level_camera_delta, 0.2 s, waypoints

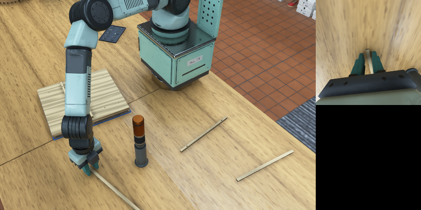R -232 891 548, 0 100 0, 65 0 76, 24. Camera 912, 0 73 69, 100 1 0

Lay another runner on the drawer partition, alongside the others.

R500505500500500500500
